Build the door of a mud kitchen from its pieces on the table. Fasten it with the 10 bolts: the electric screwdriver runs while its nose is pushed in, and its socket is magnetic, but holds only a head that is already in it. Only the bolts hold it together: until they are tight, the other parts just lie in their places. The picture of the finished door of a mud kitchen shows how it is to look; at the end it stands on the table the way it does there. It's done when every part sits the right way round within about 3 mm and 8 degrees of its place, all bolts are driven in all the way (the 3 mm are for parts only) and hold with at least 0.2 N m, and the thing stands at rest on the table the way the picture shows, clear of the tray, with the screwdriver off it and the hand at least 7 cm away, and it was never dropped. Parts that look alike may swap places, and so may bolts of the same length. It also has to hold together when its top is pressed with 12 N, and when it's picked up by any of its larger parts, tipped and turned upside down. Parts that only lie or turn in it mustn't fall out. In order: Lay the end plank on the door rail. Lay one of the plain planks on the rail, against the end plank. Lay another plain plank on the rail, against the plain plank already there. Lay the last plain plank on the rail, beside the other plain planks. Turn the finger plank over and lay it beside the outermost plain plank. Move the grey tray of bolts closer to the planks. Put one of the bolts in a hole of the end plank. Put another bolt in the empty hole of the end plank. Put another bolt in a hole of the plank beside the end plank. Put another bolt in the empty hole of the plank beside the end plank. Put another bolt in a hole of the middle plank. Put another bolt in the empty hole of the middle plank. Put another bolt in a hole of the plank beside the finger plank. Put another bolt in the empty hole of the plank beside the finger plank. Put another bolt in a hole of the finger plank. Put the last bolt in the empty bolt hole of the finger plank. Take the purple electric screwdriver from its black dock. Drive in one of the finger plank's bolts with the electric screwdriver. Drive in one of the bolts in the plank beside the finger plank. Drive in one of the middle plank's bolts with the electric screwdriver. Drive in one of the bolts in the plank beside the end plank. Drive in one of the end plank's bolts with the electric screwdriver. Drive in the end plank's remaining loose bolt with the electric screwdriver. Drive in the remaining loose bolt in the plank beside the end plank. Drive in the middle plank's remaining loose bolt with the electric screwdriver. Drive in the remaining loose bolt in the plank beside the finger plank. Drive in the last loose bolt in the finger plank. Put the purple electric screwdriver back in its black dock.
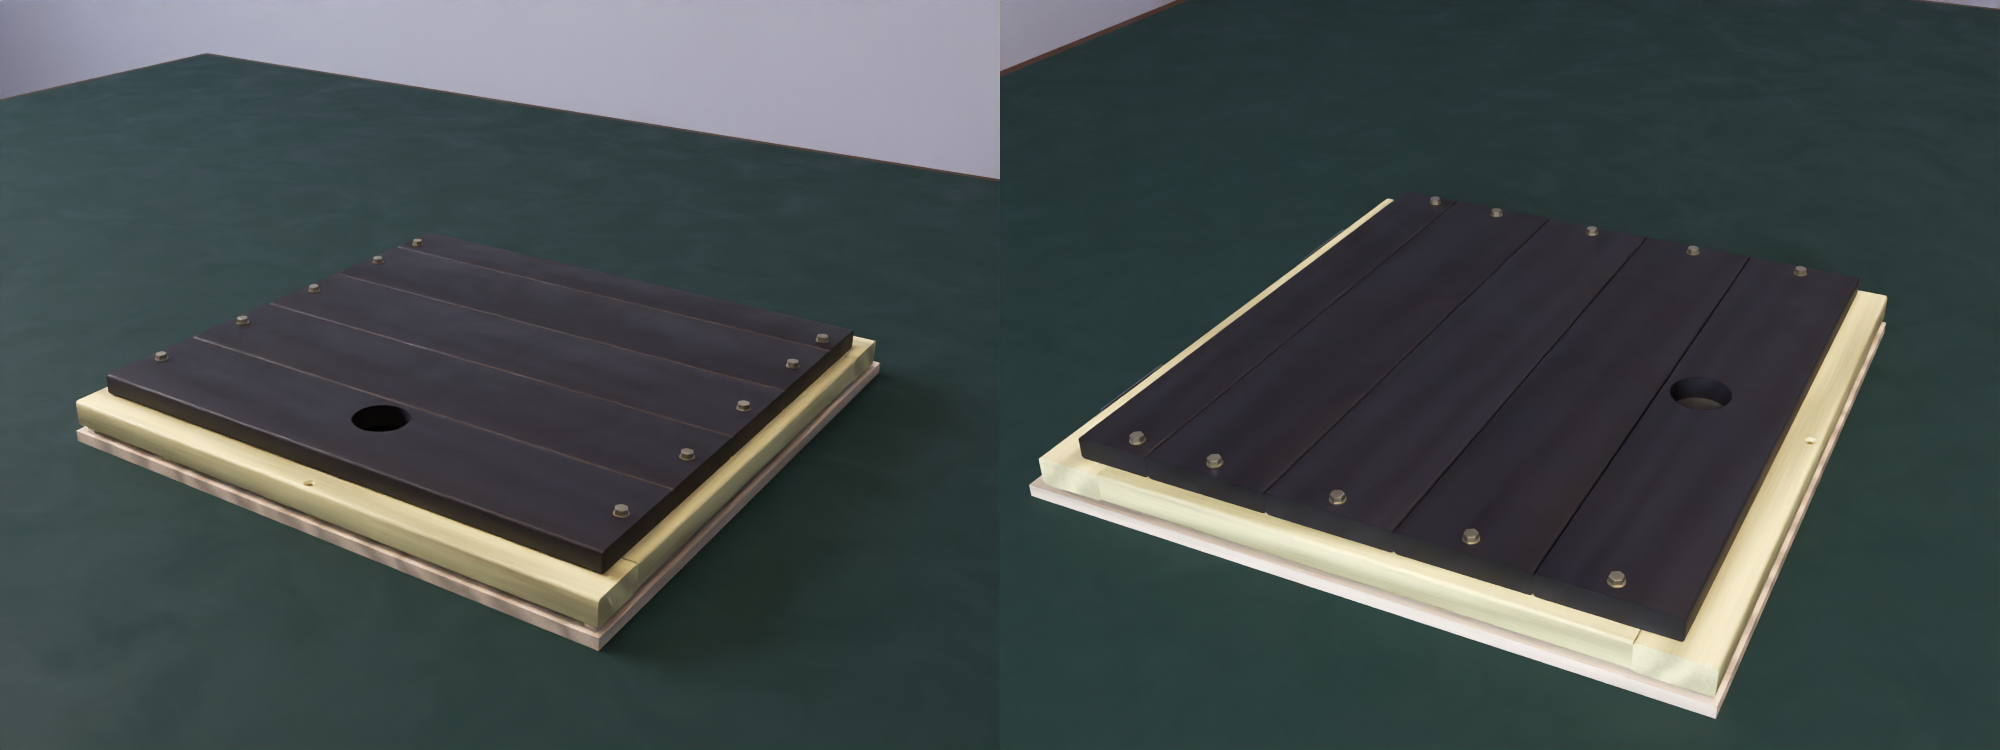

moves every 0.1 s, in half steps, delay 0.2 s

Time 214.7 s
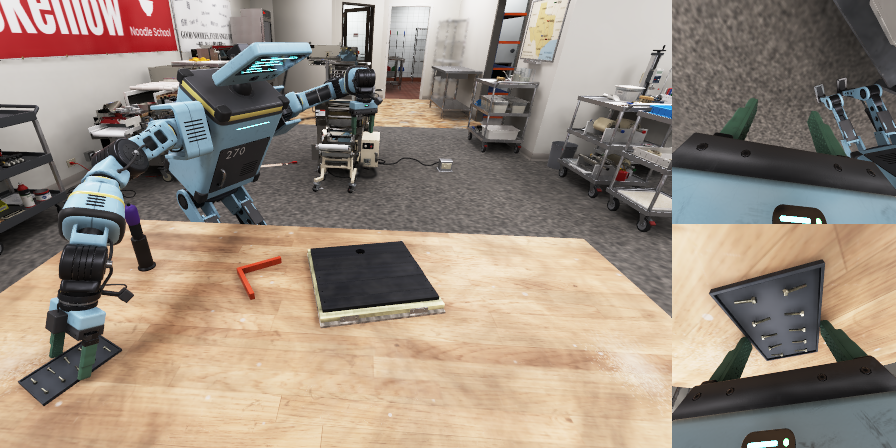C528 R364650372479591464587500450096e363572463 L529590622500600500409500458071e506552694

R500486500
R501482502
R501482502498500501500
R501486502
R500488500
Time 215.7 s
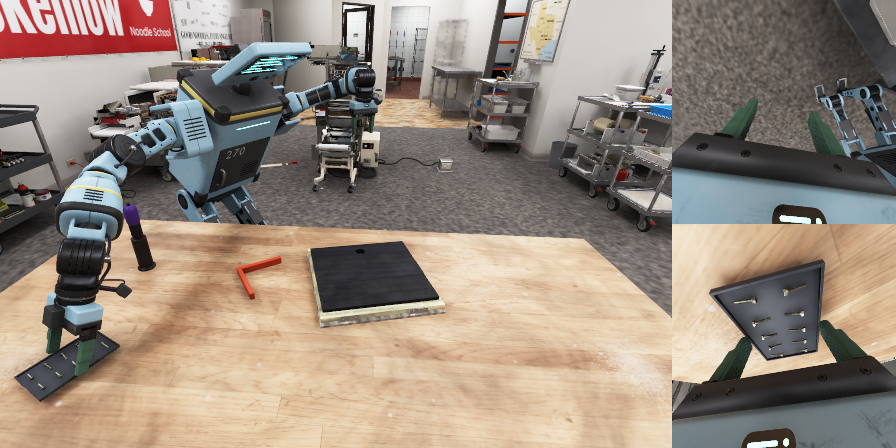C528 R364646372479591463587500450096e362569463 L529590622500600500409500458071e506552694

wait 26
R500492500
R500490500
R500488500
R501484502
R501480502
R502476503
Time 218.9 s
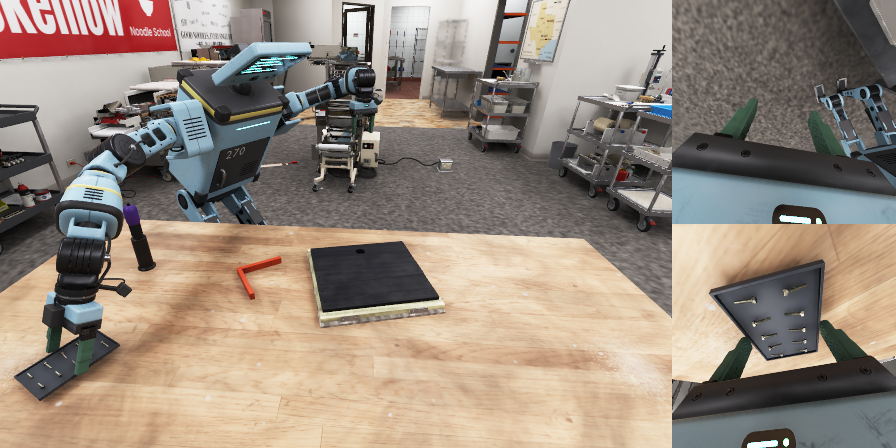C528 R364646372479591463587500450096e362569463 L529590622500600500409500458071e506552694

R504474509
R508474517499498498500
R512472523
R518470531500498500500
R523468538500496500500
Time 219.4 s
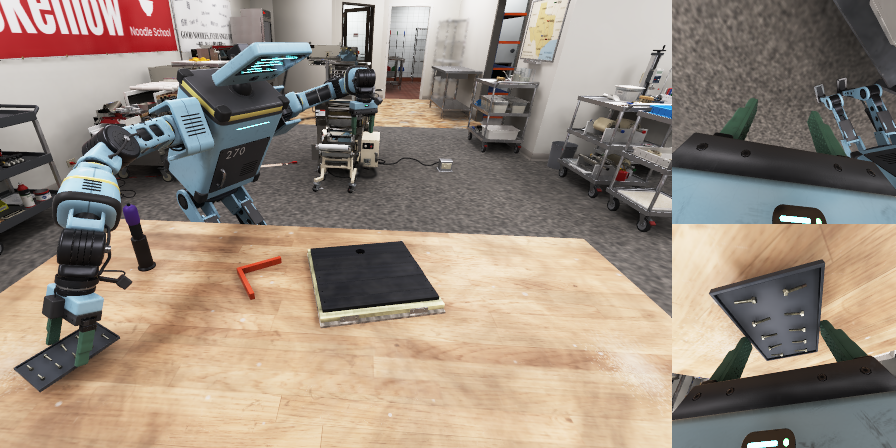C528 R365641373479591463587500451096e358563463 L529590622500600500409500458071e506552694

R526466548500494500500
R531464554500494500500
R536466561500494500500
R539468568500494500500
R542472579500492500500
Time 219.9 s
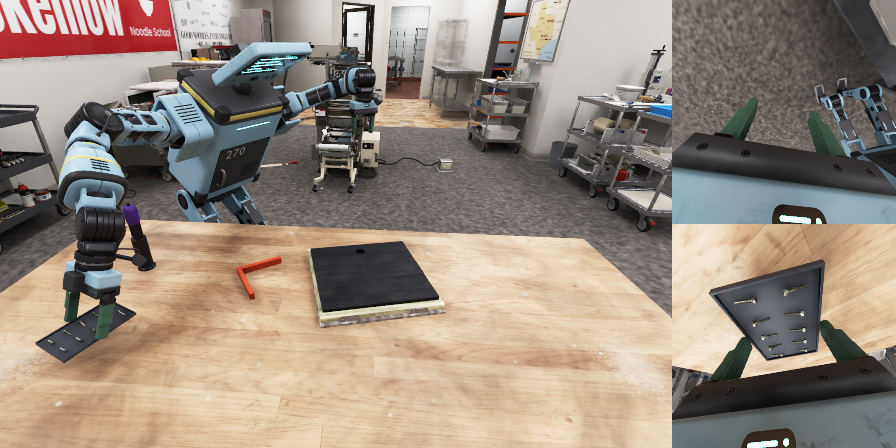C528 R371634384481591462589500454096e350550467 L529590622500600500409500458071e506552694

R547474585500492500500
R550478590500490500500
R553482593501490502500
R554484595501490502500
R554486595500490500500
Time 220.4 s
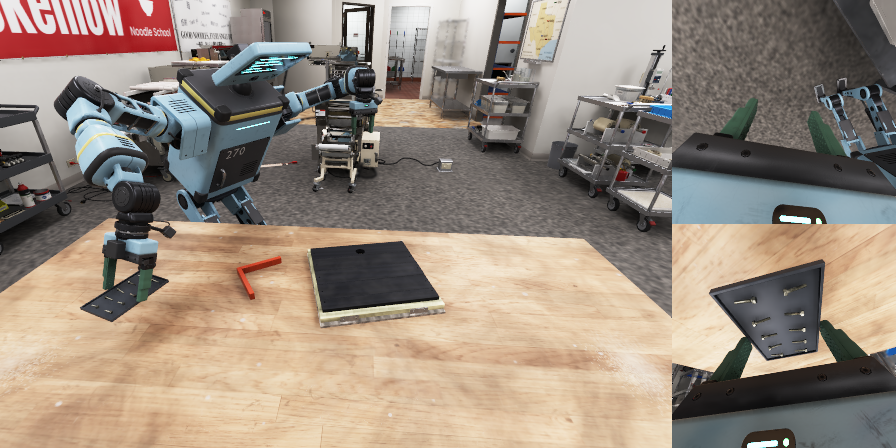C528 R382629405484590460592499461096e346536473 L529590622500600500409500458071e506552694

R554488595500490500500
R554490595500490500500
R554494595500490500500
R555496596500490500500
R554498595500492500500
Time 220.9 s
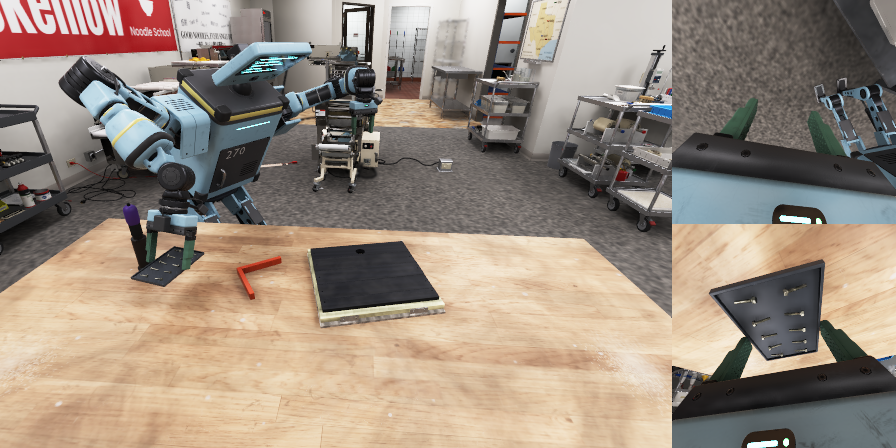C528 R396627431488590459595500470096e350526477 L529590622500600500409500458071e506552694

R553502593501490502500e530508490
R551506594501490502500e531518484
R550508593500490500500e538522484
R549508591500490500500e544528482
R548510587502490499500e552528483
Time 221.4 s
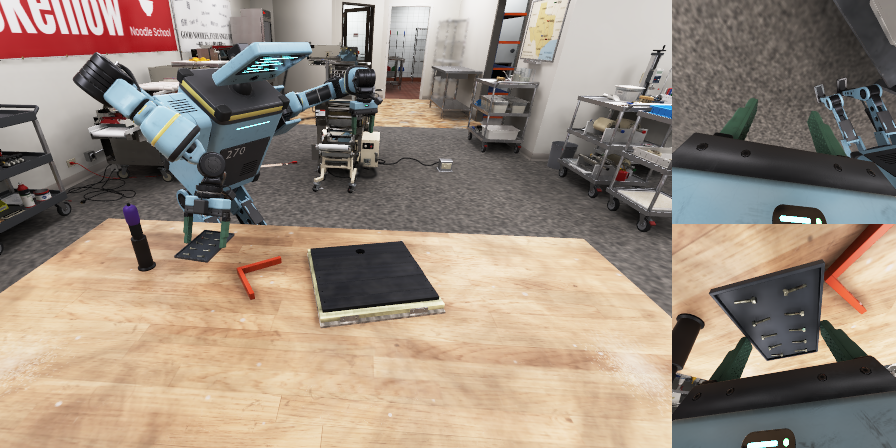C528 R411628456490590459598500478096e360525476 L529590622500600500409500458071e506552694

R545514579502492499500e556530485
R541518571500492500500e556538485
R535518563500494500500e552546486
R531518557502494499500e548546487
R526522548502494499500e544544489
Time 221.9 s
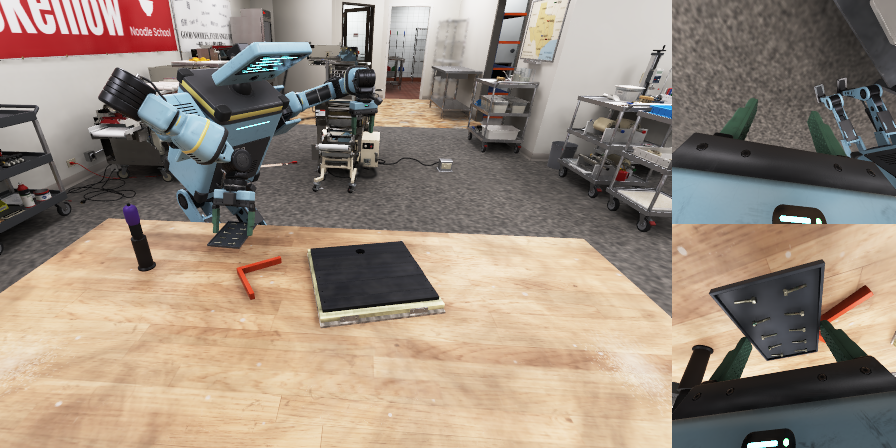C528 R423633478494590458599500486096e375534472 L529590622500600500409500458071e506552694

R521524542500496500500e542544493
R517524532500496500500e534544495
R515520526e525540496
R509518518
R504518512e512530496
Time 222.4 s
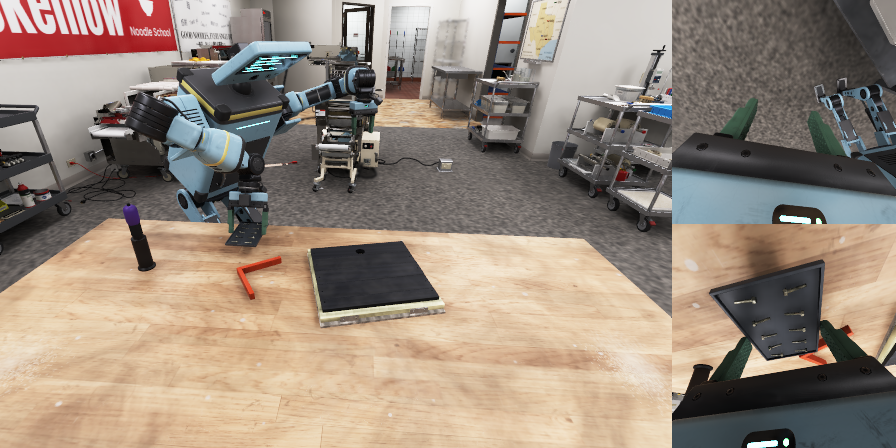C528 R430640490496591458600500491096e386547469 L530590622500600500409500458071e505551694

R502512506
R500512503e499524496
R498510501
R498506501
R501502502
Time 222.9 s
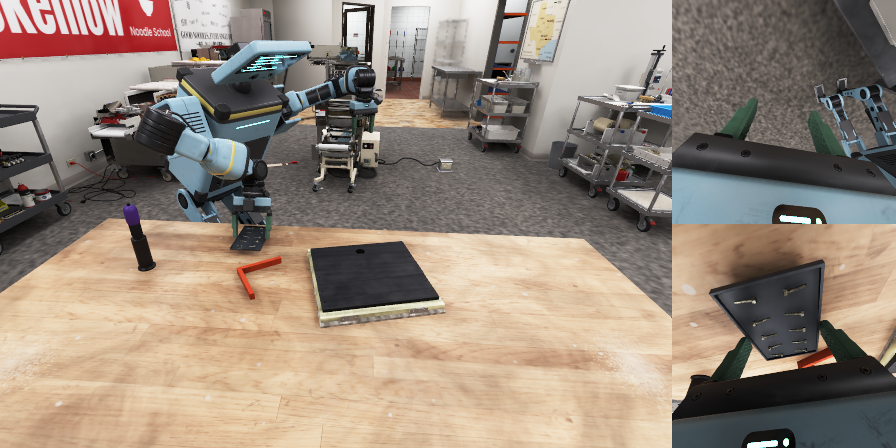C528 R431646493496591458600500491096e389554468 L529590622500600500409500458071e505551694

R500502503
hold
hold
hold
hold
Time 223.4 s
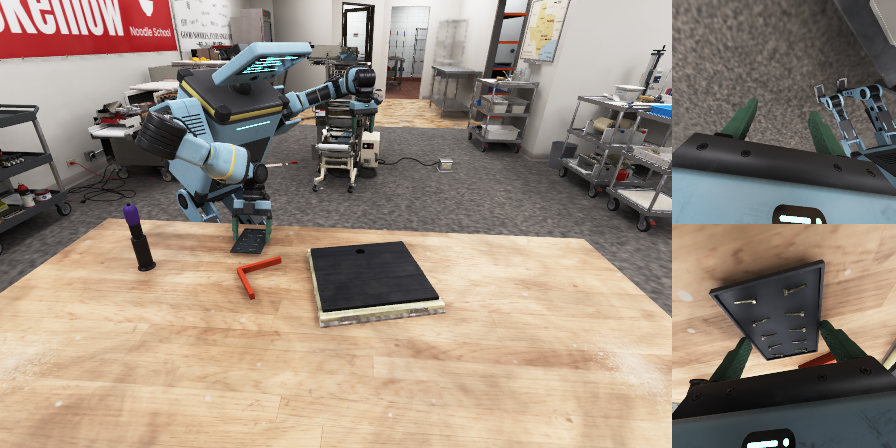C528 R431648493496591458600500491096e390556468 L529590622500600500409500458071e506552694

hold
R500496500
R500498500
R500500500
R501500502
R500500503
R500500503
R500500503
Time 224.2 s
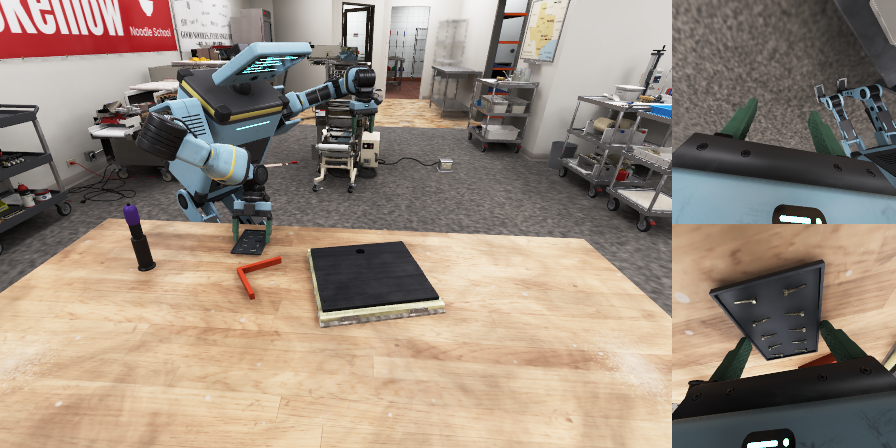C528 R431649493496591458600500491096e390557468 L529590622500600500409500458071e506552694

R500500503
R500502503
hold
R500494503
hold
hold
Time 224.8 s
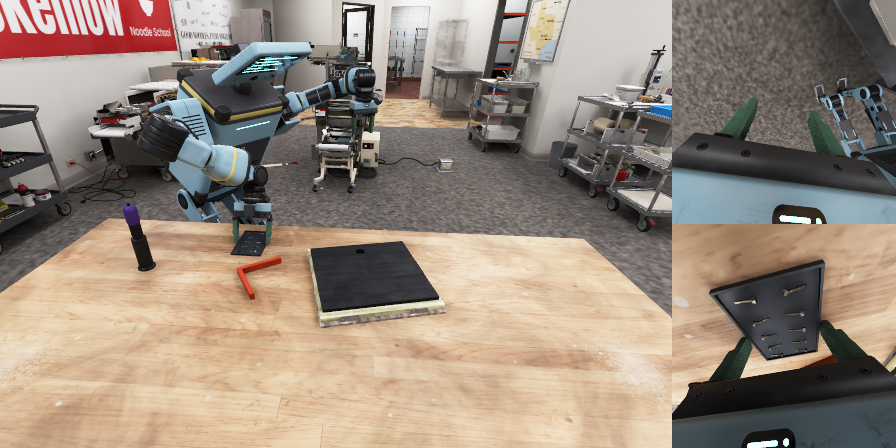C528 R431650493496591458600500491096e391557468 L529590622500600500409500458071e506552694

R500496500
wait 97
R500500500500500500514
hold
hold
hold
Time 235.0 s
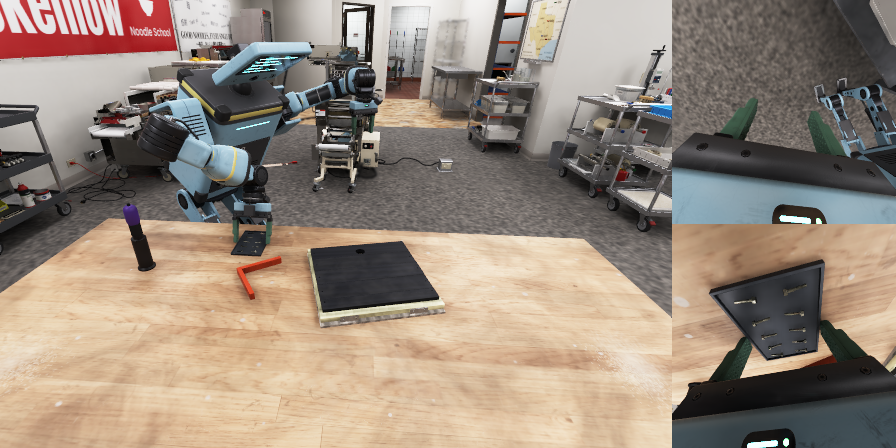C528 R431650493497591458600500491102e391557468 L529590622500600500409500458071e506552694

R500498500
R500494500
R500486500
R497472500
R495458496499504498500
R491448492500510497500
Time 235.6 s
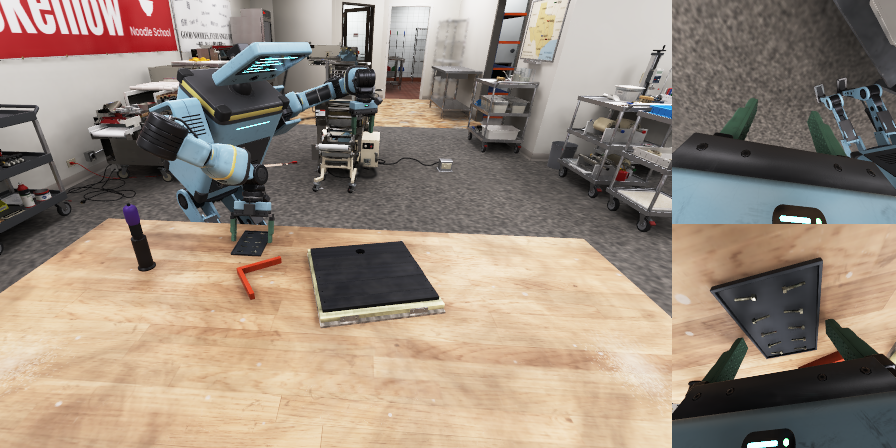C528 R431648493497591458600500491110e390556468 L529590623500600500409500458071e506552694

R485442484499518496500
R478438474498530491500
R469440466497542490500e430486493
R460448457499552488500
R454454452498558487500
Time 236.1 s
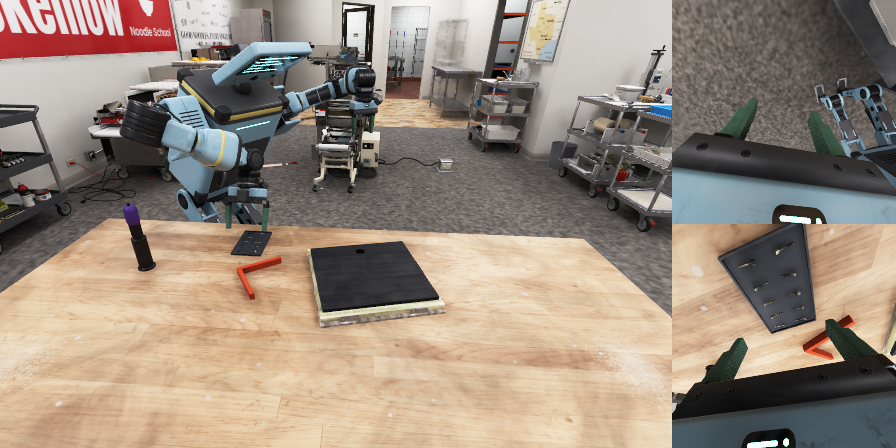C528 R428634490495591458597495478110e380548467 L529590623500600500409500458071e506552694

R454458452495560484500
R452462456494560485484
R449462459492562486500
R448464461490562487460
R447464463490560487460
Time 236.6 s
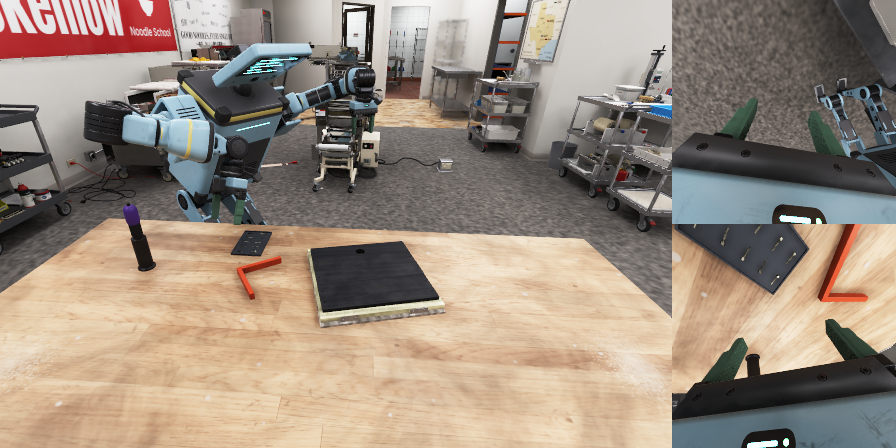C528 R416621478486591461571482432105e358549466 L529590623500600500409500458071e506552694

R447464463490560487460
R445464464488562487460
R445466467486562488473
R444466469484560489500
R450470473486554491500
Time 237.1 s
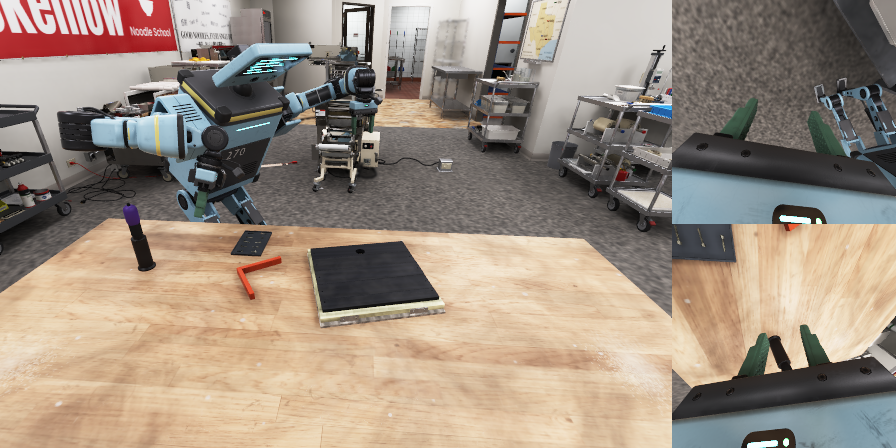C528 R401611467476590464519468407037e340555469 L529590623500600500409500458071e506552694

R460478480488542494500
R472486486490530497500e482504506
R476488488492526496500e484488509
R476486488492526496500e481482512
R473486488492526496500e481484512
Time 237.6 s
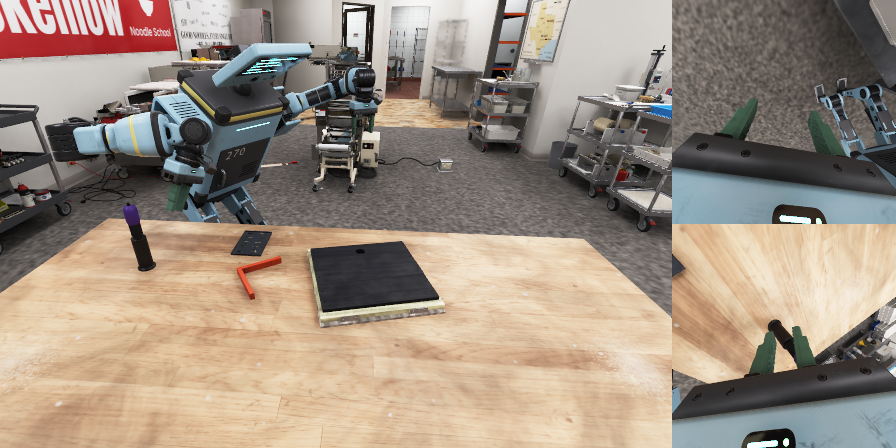C528 R389605461468589467475458413024e331561471 L529590622500600500409500458071e506552694

R472484489489528496500e480482513
R472484489489530496500e481476514
R470486490489530496500e482480516
R464482489486534495500e477470520
R456478488482542493500e474442532
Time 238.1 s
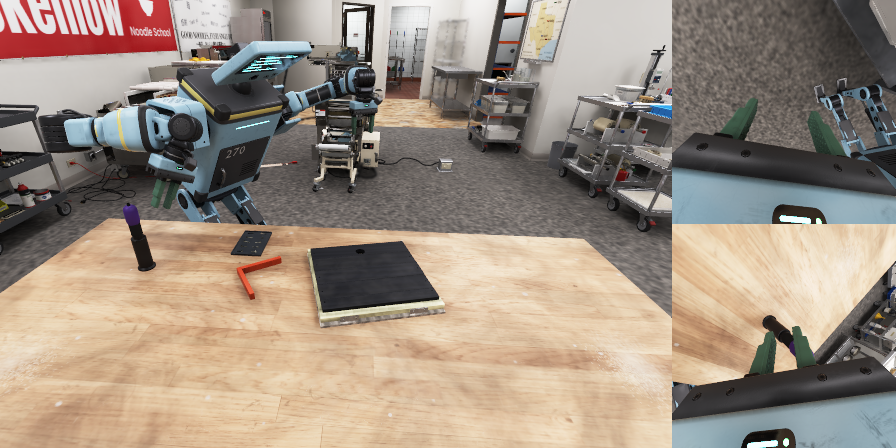C528 R382601458463588469451453426024e325556475 L529590622500600500409500458071e505552694

R449476486480548493500e473414548
R442476486478554491500e480398560
R440474487476556491500e491394567
R439476489474556492500e502398569
R439478489472556493500e499428558
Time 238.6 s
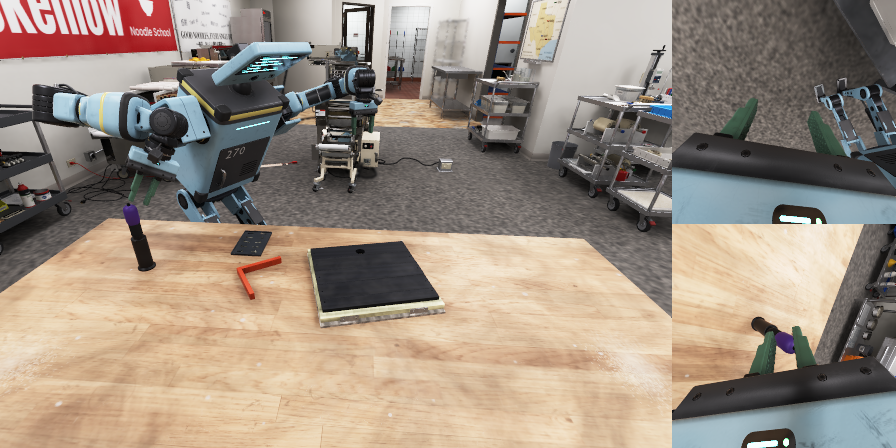C528 R370595454456585471424448461024e319539485 L529590623500600500409500458071e505552694

R438476491470556493500
R437478493470556493500
R435480494468554494500
R436480495469554496500e478496531
R436480498466554495500
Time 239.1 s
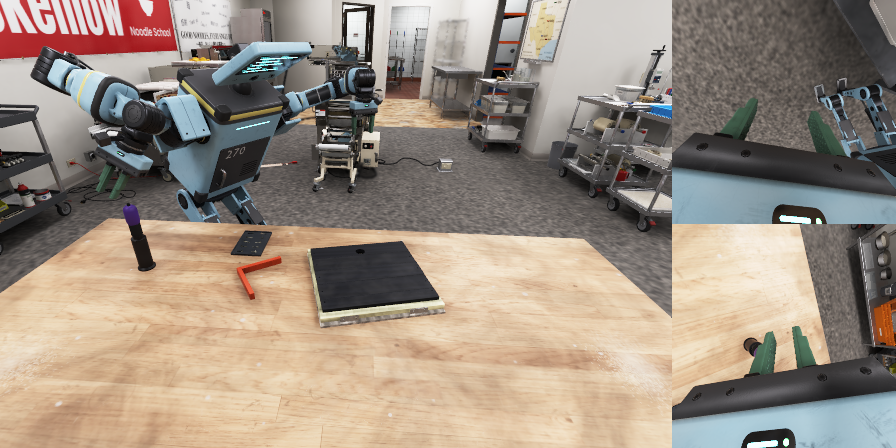C528 R353589452448581474415451520024e316522500 L529590622500600500409500458071e506552694

R434482499465552497500
R432484503465552497500
R432484506465550497500
R433486508463548498500e482494536
R439488509466544498500e470514527
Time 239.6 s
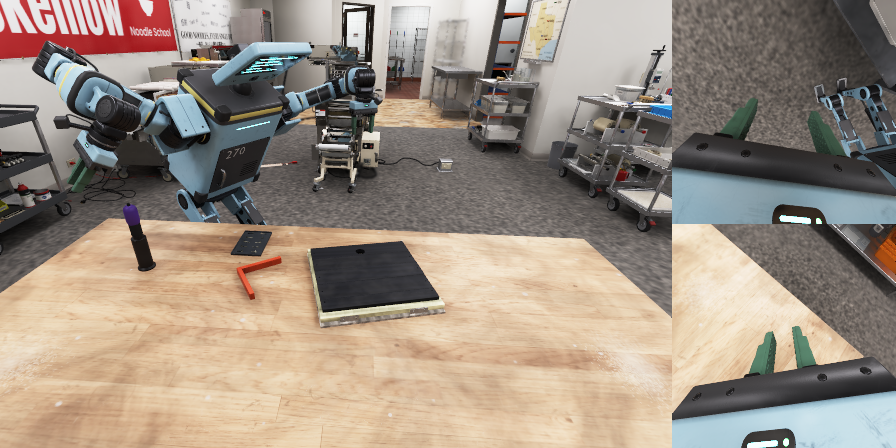C528 R335584451439576478437470571024e311519510 L529590623500600500409500458071e506552694

R449492509472538499500e470522520
R460494507477528500500
R474494505484518499500
R485496504490512500500
hold
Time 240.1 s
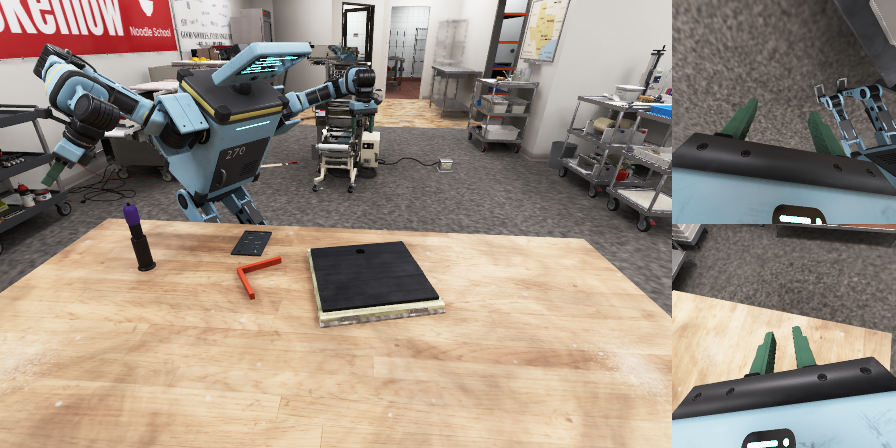C528 R319581453433572481468496595024e305521518 L529590622500600500409500458071e506552694

R498500501
R500500500
hold
hold
B504503498
B513509494
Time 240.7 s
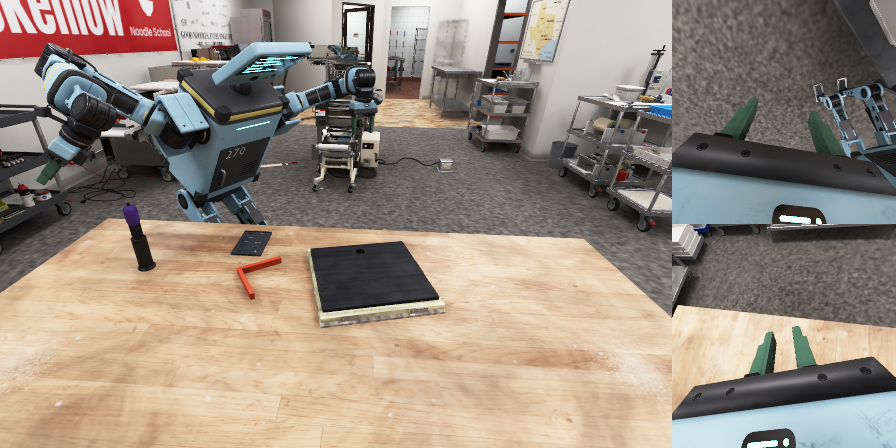C528 R317581454432571481473500596024e305521519 L529590623500600500409500458071e506552694

B523516489
B532522485
B540526482
B545530479
B548532477
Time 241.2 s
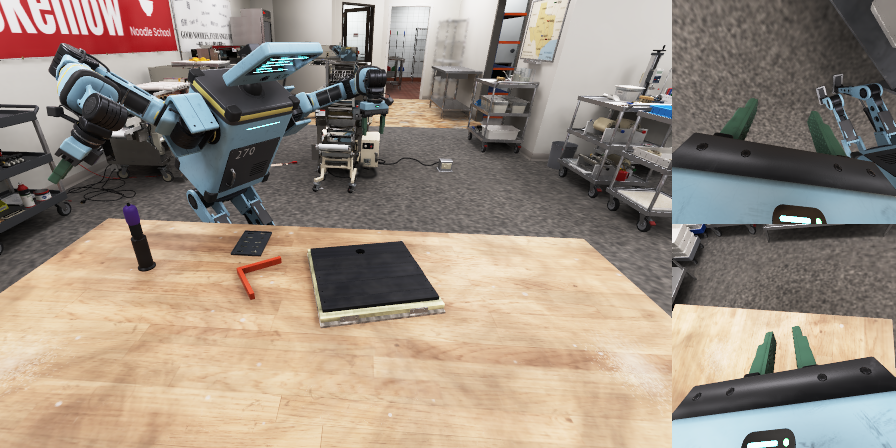C528 R325581456431571484477500597024e313521521 L543590617500600500408500461071e519552691

B550533477
B549533477
B546531478
B541527480
B534522484
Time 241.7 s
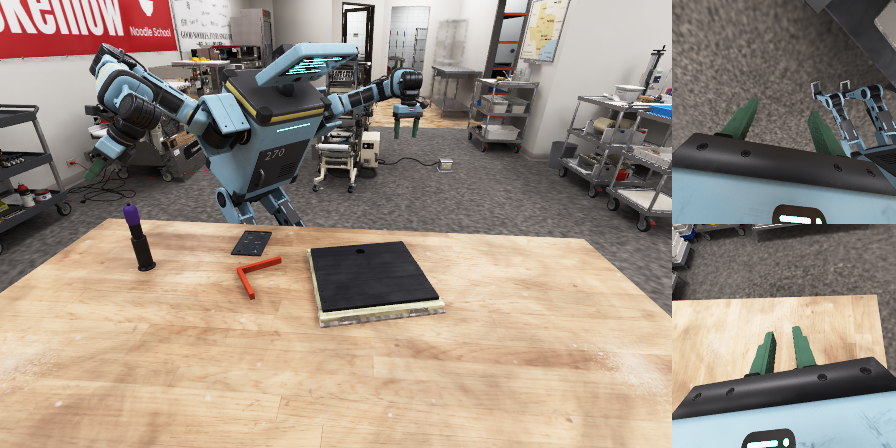C528 R344581461430571489485500599024e337521527 L575590602500600500405500469071e556552678

B526517488
B517512492
B507506496
B503503498
B507507496
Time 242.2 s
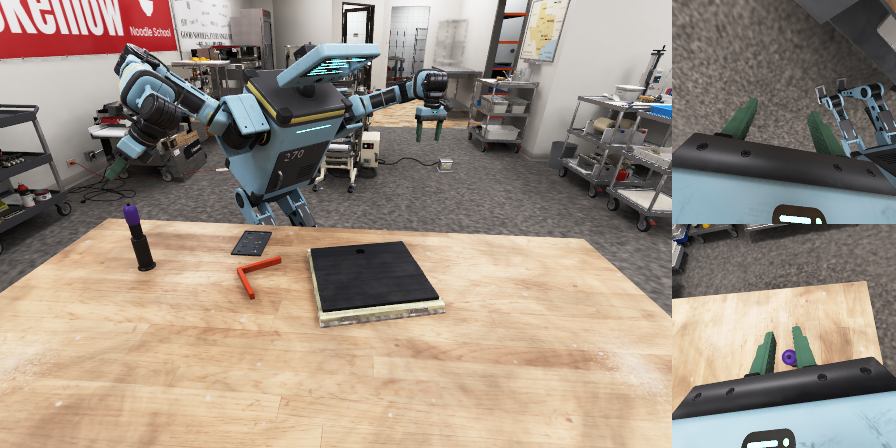C528 R355581462430571493490500600024e353521529 L593590593500600500404500474071e580552668

B514513492
B520520489
B525525487
B530529484
B533531482
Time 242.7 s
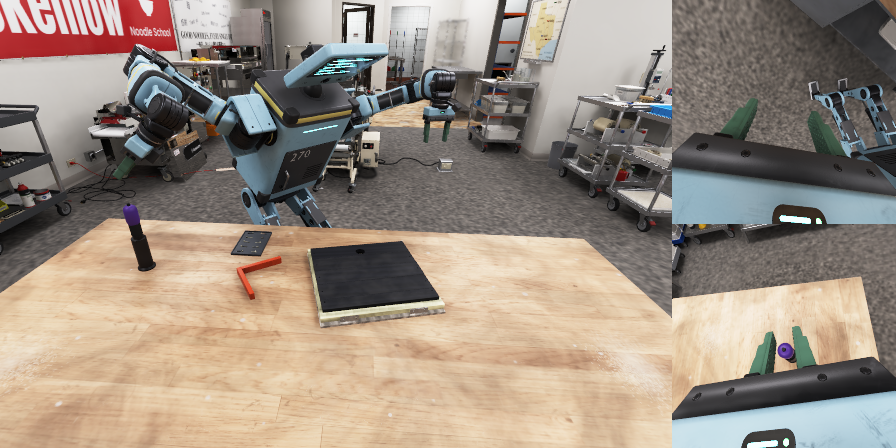C528 R360581465430571495493500600024e359521531 L601590589500600500403500476071e590552665

B535533481
B536535480
B536535480
B535534481
B533531482
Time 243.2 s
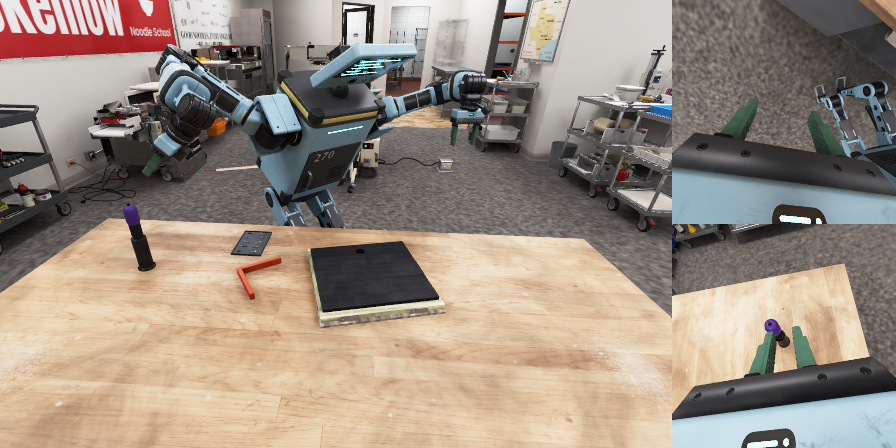C528 R376581471429571500500500600024e379521537 L626590578500600500401500483071e618552654

B529528483
B525525485
B521521488
B516515492
B510509495
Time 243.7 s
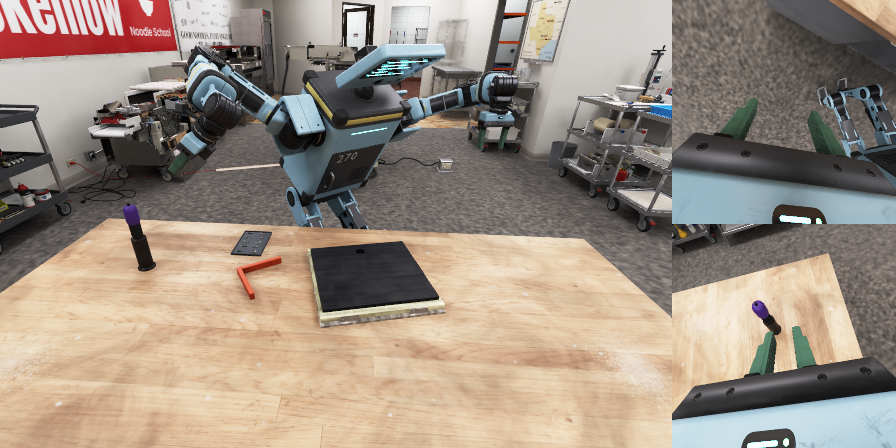C528 R391581476429571504506500600024e398521541 L646590566500600500401500489071e645552642

B504504498
B502504498
B504507496
B509513494
B513519492
